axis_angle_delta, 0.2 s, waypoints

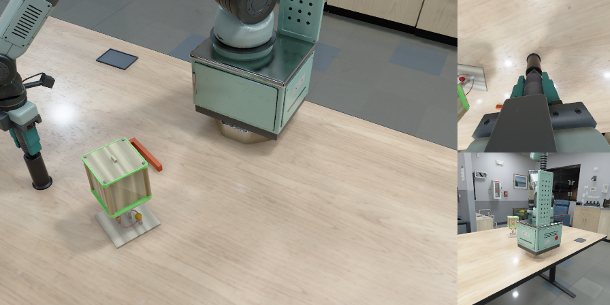R 463 -339 132, 0 0 -100, -7 -100 0, 34. Camera 950 440 893, -63 -34 -70, -48 88 1

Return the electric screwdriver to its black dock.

position: -0.1 0.0 0.0; rotation: -0.05 0.98 -0.21 0.3; gripper: 0.0
